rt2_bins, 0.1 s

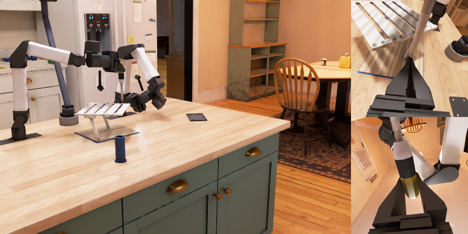R 251 166 292, -2 100 -9, -100 -2 0, 27. L 253 173 131, -3 -94 -33, -100 3 -1, 1. Camera 1772 -1031 548, -67 70 -25, 72 69 0

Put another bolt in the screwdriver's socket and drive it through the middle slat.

0 128 128 128 128 128 131 196 128 128 128 128 128 128 255
